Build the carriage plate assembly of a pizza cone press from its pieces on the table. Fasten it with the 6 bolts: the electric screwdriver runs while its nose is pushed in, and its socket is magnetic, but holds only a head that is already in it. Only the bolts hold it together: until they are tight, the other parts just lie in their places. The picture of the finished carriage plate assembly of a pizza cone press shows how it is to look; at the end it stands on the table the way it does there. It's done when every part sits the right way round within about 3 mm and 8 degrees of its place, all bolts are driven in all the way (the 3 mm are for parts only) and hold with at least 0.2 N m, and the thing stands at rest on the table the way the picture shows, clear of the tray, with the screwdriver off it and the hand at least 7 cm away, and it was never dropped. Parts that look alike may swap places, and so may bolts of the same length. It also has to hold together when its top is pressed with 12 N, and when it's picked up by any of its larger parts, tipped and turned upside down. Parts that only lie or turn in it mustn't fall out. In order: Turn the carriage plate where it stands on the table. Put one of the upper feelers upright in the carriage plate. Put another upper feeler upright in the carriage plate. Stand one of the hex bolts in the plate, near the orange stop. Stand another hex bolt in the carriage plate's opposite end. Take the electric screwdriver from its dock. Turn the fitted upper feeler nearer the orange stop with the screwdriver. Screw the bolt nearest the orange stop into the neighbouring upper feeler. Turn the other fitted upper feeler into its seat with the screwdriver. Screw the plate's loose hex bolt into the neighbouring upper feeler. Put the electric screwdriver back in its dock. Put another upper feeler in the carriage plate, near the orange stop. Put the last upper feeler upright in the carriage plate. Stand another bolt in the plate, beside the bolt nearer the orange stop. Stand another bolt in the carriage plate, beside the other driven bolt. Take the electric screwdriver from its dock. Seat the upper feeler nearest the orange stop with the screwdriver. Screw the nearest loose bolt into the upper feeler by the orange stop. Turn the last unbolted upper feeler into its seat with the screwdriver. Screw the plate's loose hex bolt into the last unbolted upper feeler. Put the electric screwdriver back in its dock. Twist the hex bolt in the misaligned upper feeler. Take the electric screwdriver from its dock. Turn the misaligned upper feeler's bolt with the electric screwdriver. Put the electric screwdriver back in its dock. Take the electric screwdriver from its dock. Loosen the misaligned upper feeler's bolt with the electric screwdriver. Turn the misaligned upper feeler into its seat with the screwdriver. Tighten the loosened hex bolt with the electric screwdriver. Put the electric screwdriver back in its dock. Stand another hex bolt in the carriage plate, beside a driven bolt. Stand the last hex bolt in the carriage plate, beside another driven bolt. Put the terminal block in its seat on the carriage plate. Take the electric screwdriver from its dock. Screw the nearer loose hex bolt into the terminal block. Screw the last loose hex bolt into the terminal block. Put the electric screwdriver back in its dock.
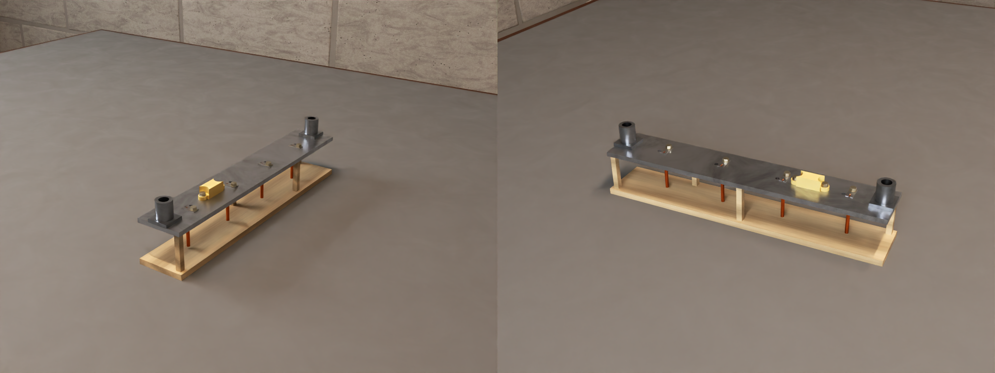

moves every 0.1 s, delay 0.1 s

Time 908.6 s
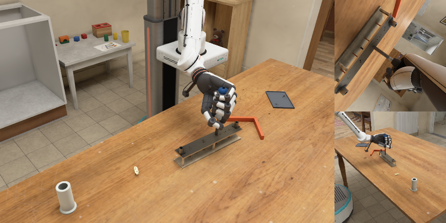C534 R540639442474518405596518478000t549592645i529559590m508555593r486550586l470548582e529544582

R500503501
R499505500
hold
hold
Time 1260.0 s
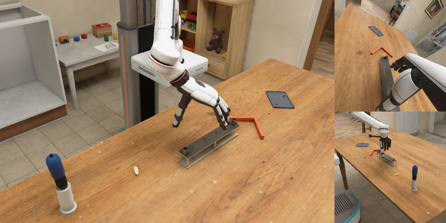C534 R528653463498600499599502512136t522484675i530649677m506649678r482650673l461642648e499544547

B467449500
B465446500
B465446500
B467448500
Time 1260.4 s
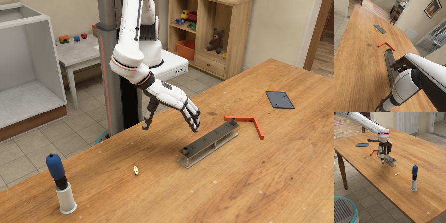C534 R501653458499600499599502512136t522484675i530649677m506649678r482650673l461642648e473544543

B470453500
B472457500
B477464500
B482473500
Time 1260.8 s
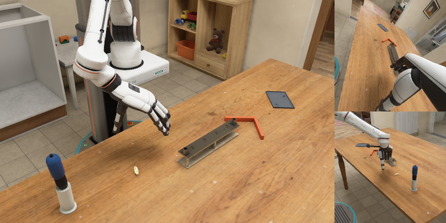C534 R477653454499600499599501512136t522484675i530649677m506649678r482650673l461642648e448544538

B489483500
B495492500
hold
hold
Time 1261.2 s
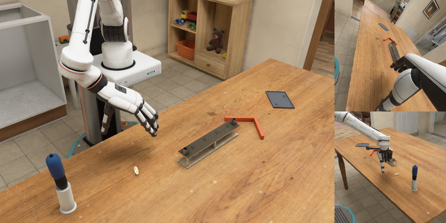C534 R469653453499600499599501512136t522484675i530649677m506649678r482650673l461642648e438544536

hold
hold
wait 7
R500498501
R500495501
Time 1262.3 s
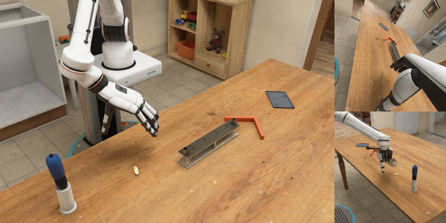C534 R470653453499600499599501512136t522484675i530649677m506649678r482650673l461642648e438544536

R498490500499500499500
R494484498498500497500
R491484495495500495500
R487491491491500491500
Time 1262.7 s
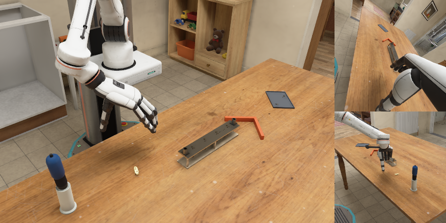C534 R468648451502600496599499512136t522484675i530649677m506649678r482650673l461642648e438543538

R485499488488500489500
R483502487486501489500
R483502488486502490500
R484501489485502491500
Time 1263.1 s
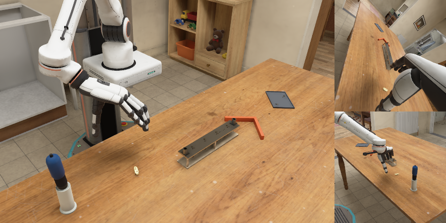C534 R463647446515597480598487513136t522484675i530649677m506649678r482650673l461642648e432542539

R485501488484502492500
R485501487484503494500
R484502488484504495500
R483502489484504496500
